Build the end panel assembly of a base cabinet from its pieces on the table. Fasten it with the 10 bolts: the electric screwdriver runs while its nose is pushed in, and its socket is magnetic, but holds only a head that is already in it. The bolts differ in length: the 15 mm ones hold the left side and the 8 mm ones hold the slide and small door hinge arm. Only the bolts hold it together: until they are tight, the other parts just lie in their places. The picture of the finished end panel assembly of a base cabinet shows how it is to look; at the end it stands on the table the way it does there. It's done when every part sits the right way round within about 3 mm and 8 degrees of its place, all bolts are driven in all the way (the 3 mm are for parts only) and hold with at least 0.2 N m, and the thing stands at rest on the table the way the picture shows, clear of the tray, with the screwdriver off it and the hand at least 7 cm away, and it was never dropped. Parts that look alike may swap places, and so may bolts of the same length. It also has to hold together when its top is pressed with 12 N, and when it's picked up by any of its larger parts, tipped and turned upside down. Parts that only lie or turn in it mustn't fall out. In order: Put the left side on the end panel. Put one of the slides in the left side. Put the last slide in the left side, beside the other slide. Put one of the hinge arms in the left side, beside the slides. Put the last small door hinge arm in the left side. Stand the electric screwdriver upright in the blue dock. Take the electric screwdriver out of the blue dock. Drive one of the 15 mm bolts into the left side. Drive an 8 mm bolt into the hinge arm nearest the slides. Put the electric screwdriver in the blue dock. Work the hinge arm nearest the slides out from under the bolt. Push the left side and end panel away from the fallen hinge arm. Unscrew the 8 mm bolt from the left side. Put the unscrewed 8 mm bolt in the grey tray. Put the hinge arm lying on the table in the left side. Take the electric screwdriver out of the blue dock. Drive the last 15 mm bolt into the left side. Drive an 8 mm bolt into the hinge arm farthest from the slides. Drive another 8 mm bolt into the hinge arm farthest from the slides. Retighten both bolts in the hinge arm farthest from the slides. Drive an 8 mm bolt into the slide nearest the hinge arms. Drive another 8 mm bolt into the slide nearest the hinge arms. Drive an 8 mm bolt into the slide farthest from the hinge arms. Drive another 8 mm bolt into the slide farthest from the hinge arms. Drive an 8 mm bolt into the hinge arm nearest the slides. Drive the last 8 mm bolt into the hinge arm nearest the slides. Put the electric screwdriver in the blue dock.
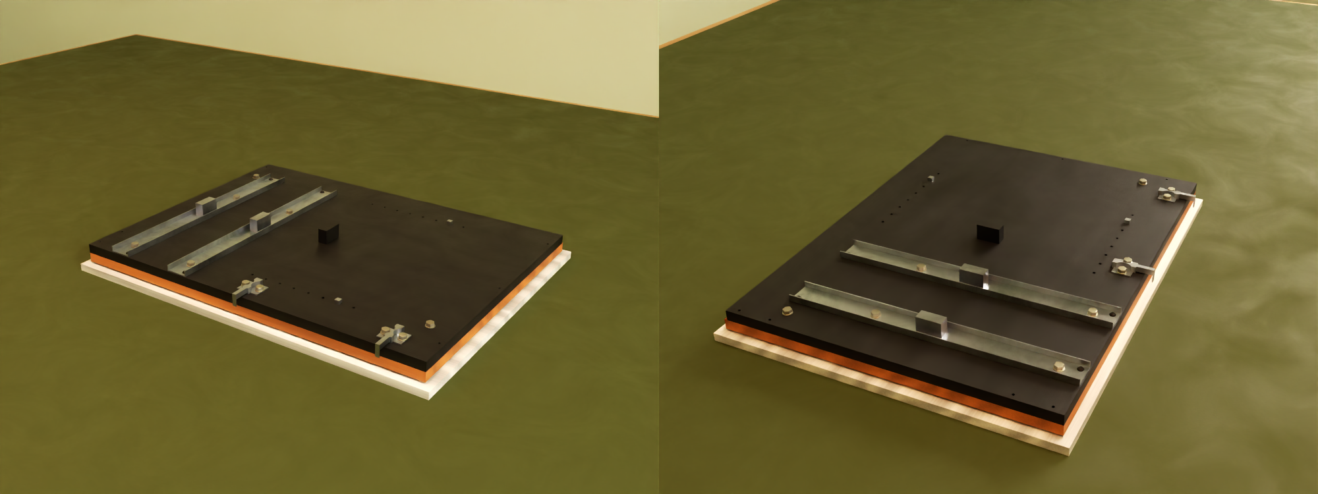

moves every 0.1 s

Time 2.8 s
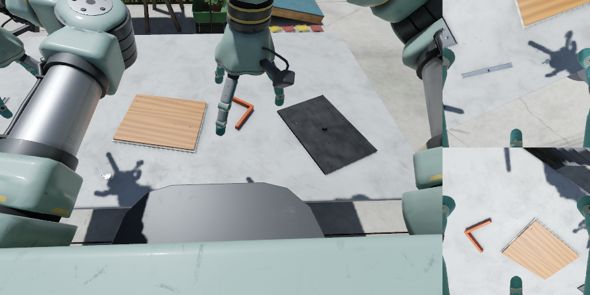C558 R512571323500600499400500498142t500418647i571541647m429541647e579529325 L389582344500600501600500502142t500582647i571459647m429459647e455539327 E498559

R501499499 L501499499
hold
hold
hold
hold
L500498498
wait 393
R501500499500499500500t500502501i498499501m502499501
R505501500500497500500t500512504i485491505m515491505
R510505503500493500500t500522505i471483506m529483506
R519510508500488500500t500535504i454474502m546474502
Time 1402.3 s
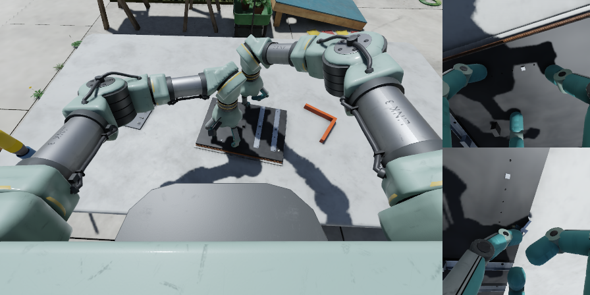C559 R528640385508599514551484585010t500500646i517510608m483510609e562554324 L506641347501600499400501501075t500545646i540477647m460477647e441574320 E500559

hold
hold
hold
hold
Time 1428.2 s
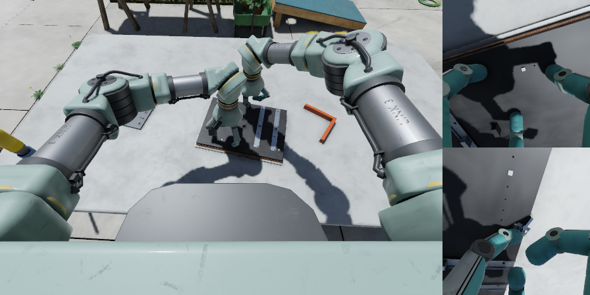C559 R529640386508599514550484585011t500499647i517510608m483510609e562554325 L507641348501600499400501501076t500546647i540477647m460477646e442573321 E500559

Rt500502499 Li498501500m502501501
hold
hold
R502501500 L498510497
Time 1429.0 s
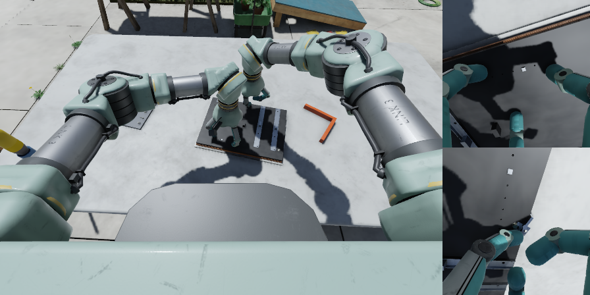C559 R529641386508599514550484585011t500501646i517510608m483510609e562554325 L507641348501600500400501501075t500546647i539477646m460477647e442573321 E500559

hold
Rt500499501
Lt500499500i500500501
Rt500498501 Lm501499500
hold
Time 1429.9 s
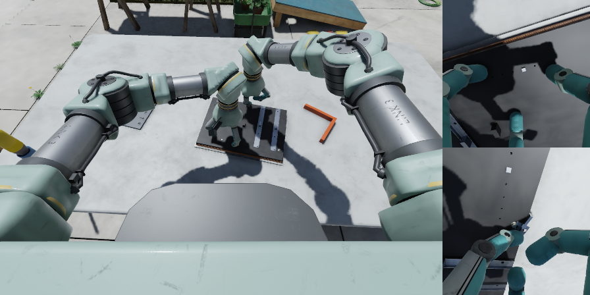C559 R529641386508599514550484585011t500501646i517510608m483510609e562554325 L506641348501600499400501501075t500546646i539477646m460477646e442573320 E500559

Rt500496502
Lm500500501
hold
Lt500499501
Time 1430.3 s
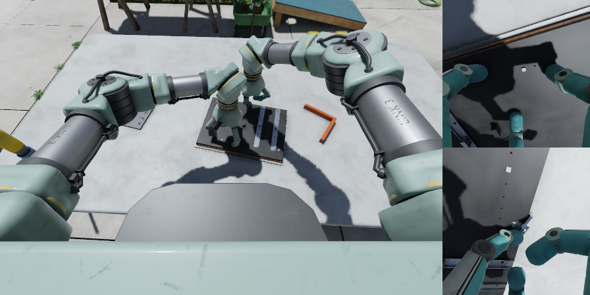C559 R529641386508599514551484585011t500501646i517510608m483510609e562554325 L506641348501600500400501501075t500546646i539477646m461477646e442573320 E500559

Rt500496502
Li501500501m500499501
hold
Rt500496502 Li502500501
hold
Rt500495502
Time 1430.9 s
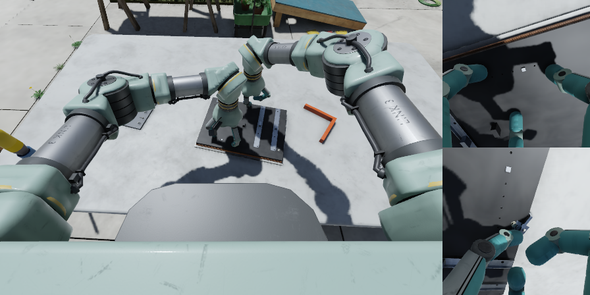C559 R530641386508599514551484585010t500501646i517510608m483510609e562554325 L506641348501600500400501501075t500546647i539477646m461477647e442573321 E500559

hold
hold
Rt500496503 Lm499500500
hold
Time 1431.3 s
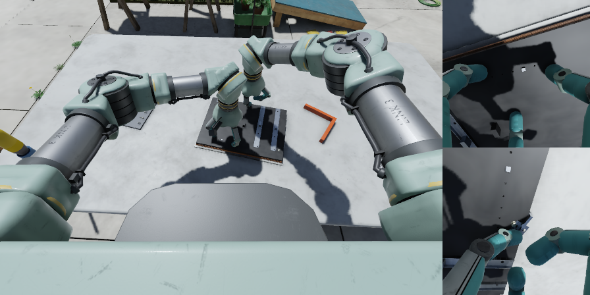C559 R530641386508599514551484585010t500500646i517510608m483510609e562554325 L506641348501600500400501500075t500546647i539477646m461477647e442573321 E500559

hold
hold
hold
Lt500500499
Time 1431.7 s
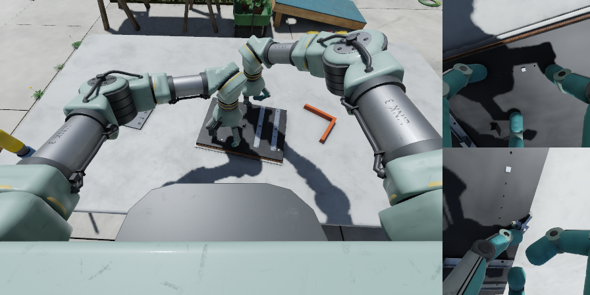C559 R529641386508599514551484585010t500500647i517510608m483510609e562554325 L506641348501600499400501501076t500546647i540477647m460477646e442573321 E500559

Lm499500501
hold
Rt500497501
Lt500500501
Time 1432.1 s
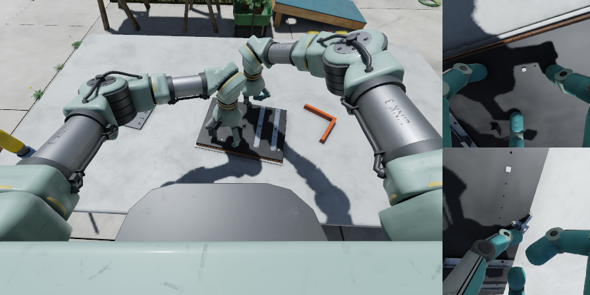C559 R529641386508599514551484585010t500500647i517510608m483510609e562554325 L507641348502600500400502501076t500546646i540477646m460477646e441573320 E500559

hold
Li500499501
hold
hold
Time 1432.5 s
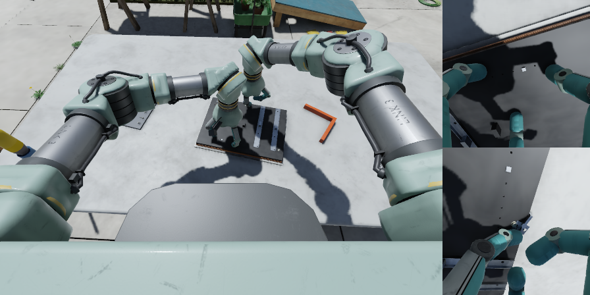C559 R529641386508599514551484585010t500500646i517510608m483510609e562554325 L506641348501600500400501501076t500546646i541477647m460477647e442573321 E500559

hold
hold
Rt500498502 Li499500501m500499500
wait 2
Lm501500500
R500500500t500498501
Lm501500501
hold
R500500500 Lt500501501
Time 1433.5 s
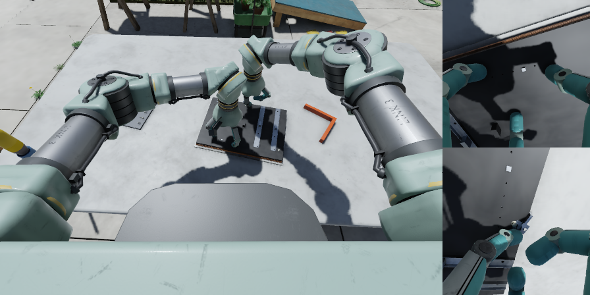C559 R530641386508599514551484585010t500500647i517510608m483510609e562554325 L506641348501600499400501501076t500546646i541477647m460477646e442573321 E500559

Rt500498500
Li498500501
hold
hold
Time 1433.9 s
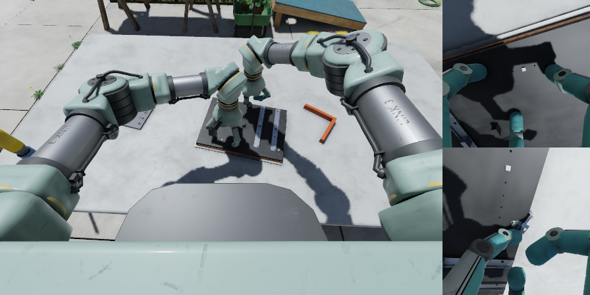C559 R530641386508599514551484585010t500499647i517510608m483510609e562554325 L506641348501600500400501501076t500546647i540477647m460477647e442573321 E500559

Lm501500500
Rt500499501
hold
hold
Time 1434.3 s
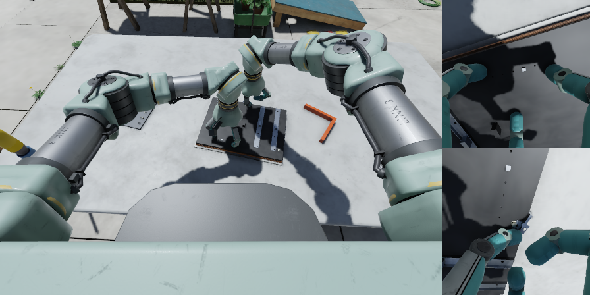C559 R530641386508599514551484585010t500499647i517510608m483510609e562554325 L506641348501600499400501501076t500546647i540477647m460477647e442573321 E500559

Rt500500501 Li498500500
hold
hold
Lt500501500
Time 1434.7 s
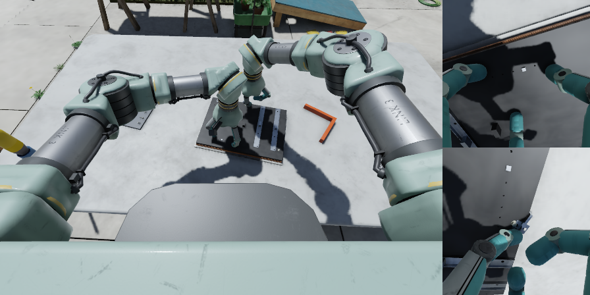C559 R530641386508599514551484585010t500500647i517510608m483510609e562554325 L506641348501600500400501501076t500546647i540477646m460477647e442573321 E500559

Rt500499500 Lm502500500
hold
hold
hold
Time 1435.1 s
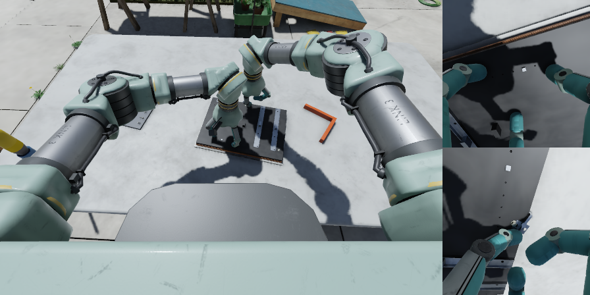C559 R530641386508599514551484585010t500500647i517510608m483510609e562554325 L506641348501600500400501501076t500546646i540477646m460477646e442573321 E500559

Li497500501
hold
hold
hold
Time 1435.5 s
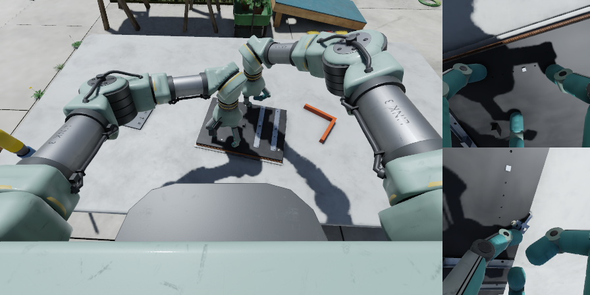C559 R530641386508599514551484585010t500500647i517510608m483510609e562554325 L506641348501600499400501501076t500546646i540477646m460477646e442573321 E500559

hold
hold
hold
Lm503499501
hold
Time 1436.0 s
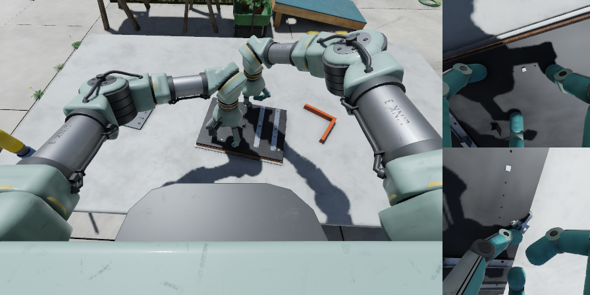C559 R530641386508599514551484585010t500500647i517510608m483510609e562554325 L506641348501600499400501501076t500546646i540477646m460477646e442573321 E500559

Lt500500501
hold
Li497500501
Lm502500500
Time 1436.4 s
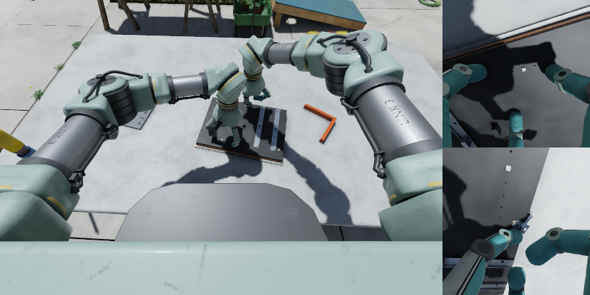C559 R530641386508599514551484585010t500500647i517510608m483510609e562554325 L506641348501600500400501501076t500546647i540477647m460476647e442573321 E500559

Li497501501
hold
L498509498
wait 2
Lt500501500
Li497501500
Lm502501500
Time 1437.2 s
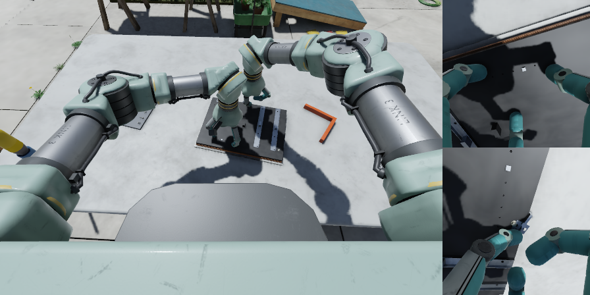C559 R530641386508599514550484585010t500500647i517510608m483510609e562554325 L507641348501600499400501501076t500546647i540477647m460477647e442573321 E500559

hold
Lt500499500
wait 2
Rt500501500
Rt500501500
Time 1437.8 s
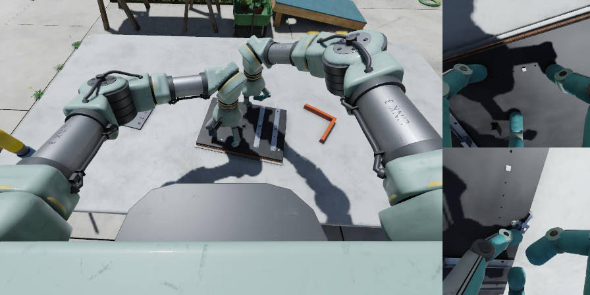C559 R530641386508599514551484585010t500500647i517510608m483510609e562554325 L507641348501600500400501501076t500546646i540477646m460477646e442573321 E500559

Rt500499500
R500499500t500499500
hold
hold
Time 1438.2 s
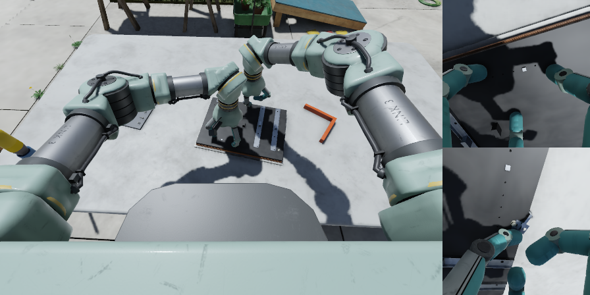C559 R530641386508599514551484585010t500500647i517510608m483510609e562554325 L507641348501600500400501501076t500546646i540477646m460477646e442573320 E500559

hold
hold
hold
Rt500501500
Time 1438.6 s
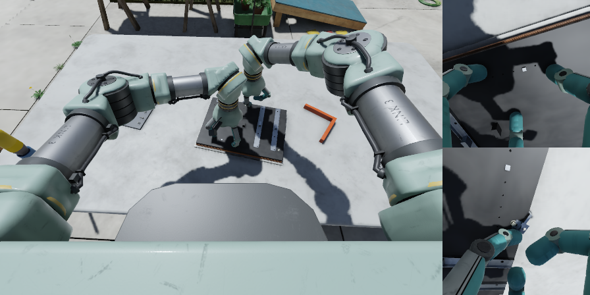C559 R530641386508599514551484585010t500499647i517510608m483510609e562554325 L507641348501600500400501501076t500546646i540477646m460477646e442573320 E500559

hold
hold
Li498501501m501501501
Lt500498501
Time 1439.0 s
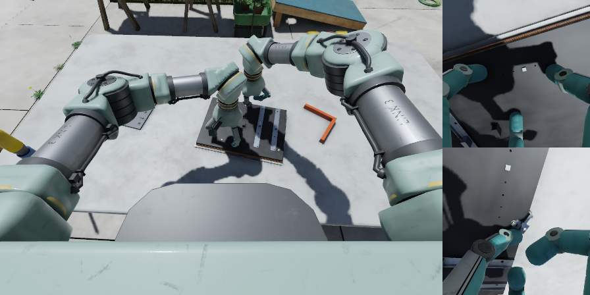C559 R530641386508599514550484585010t500500647i517510608m483510609e562554325 L507641348501600500400501501076t500546646i540477646m460477646e442573320 E500559

hold
hold
Lm501501500
hold
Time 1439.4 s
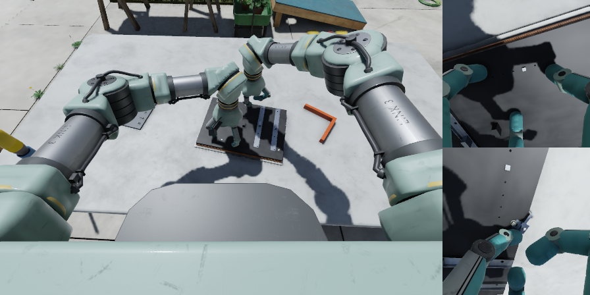C559 R530641386508599514551484585010t500500647i517510608m483510609e562554325 L506641348501600500400501501075t500546647i540477647m460477647e442573321 E500559

Lt500499500
hold
hold
Rt500501499
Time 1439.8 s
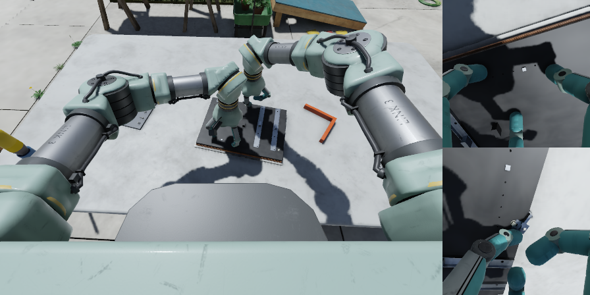C559 R530641386508599514550484585010t500500647i517510608m483510609e562554325 L506641348501600499400501501075t500546647i539477647m460477647e442573320 E500559

hold
Li499501500
Lm500501500
hold
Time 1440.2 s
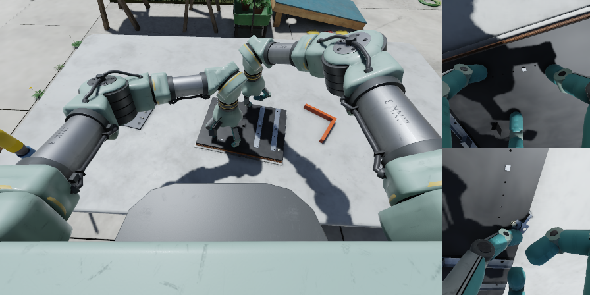C559 R530641386508599514550484585010t500500647i517510608m483510609e562554325 L506641348501600500400501501076t500546647i540477646m460477647e442573320 E500559

Lt500498500
hold
hold
hold
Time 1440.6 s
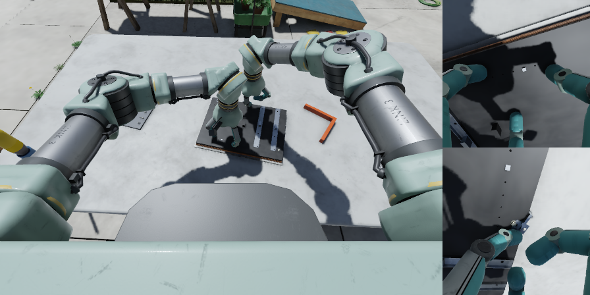C559 R530641386508599514550484585010t500500647i517510608m483510609e562554325 L506641348501600500400501501076t500546647i540477646m460477646e442573320 E500559

hold
hold
hold
Li499502501
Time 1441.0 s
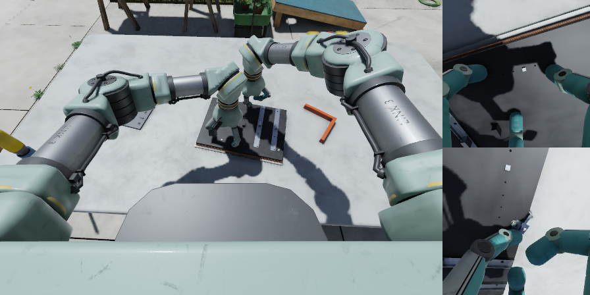C559 R530641386508599514551484585010t500500647i517510608m483510609e562554325 L506641348501600500400501501076t500546647i540477646m460477646e442573320 E500559

hold
hold
Li500502501
hold
